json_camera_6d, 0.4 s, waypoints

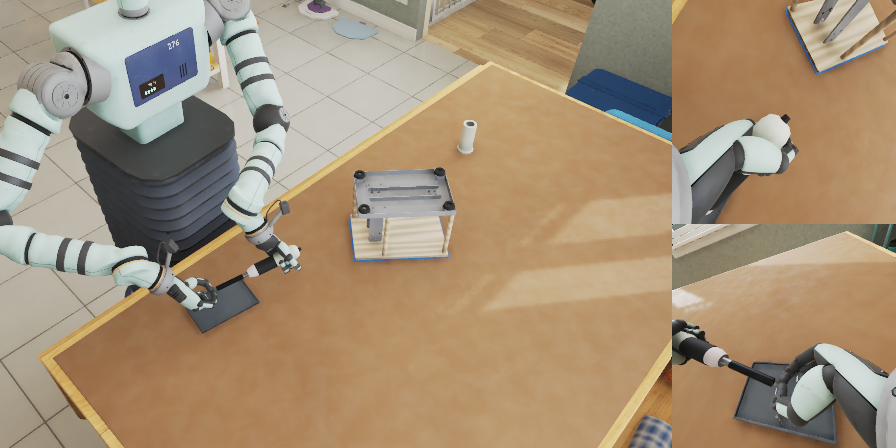R -277 152 1352, 54 -7 84, 45 86 -22, 0, tips 15 34 89, 16 44 91, 6 38 53. L -95 119 1351, 52 83 -19, -5 -19 -98, 0, tips 30 -55 85, 17 -30 60, 5 -29 59. Base. Camera 1892, 1 -69 -72
{"right": {"position": [-0.277, 0.152, 1.352], "rotation": [0.708, -0.499, -0.499, 0.455, 0.863, -0.218], "gripper": 0.000, "thumb": [0.015, 0.034, 0.089], "index": [0.016, 0.044, 0.091], "middle": [0.006, 0.038, 0.053]}, "left": {"position": [-0.095, 0.119, 1.351], "rotation": [0.852, -0.521, 0.062, -0.047, -0.193, -0.980], "gripper": 0.000, "thumb": [0.030, -0.055, 0.085], "index": [0.017, -0.030, 0.060], "middle": [0.005, -0.029, 0.059]}, "base": [0.000, 0.000, 0.000]}

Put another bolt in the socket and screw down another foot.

{"right": {"position": [-0.274, 0.150, 1.355], "rotation": [0.712, -0.496, -0.497, 0.453, 0.865, -0.216], "gripper": 0.000, "thumb": [0.016, 0.039, 0.086], "index": [0.017, 0.040, 0.088], "middle": [0.006, 0.038, 0.053]}, "left": {"position": [-0.095, 0.118, 1.351], "rotation": [0.853, -0.518, 0.064, -0.043, -0.191, -0.981], "gripper": 0.000, "thumb": [0.028, -0.064, 0.080], "index": [0.018, -0.038, 0.041], "middle": [0.005, -0.040, 0.046]}, "base": [0.000, 0.000, 0.000]}
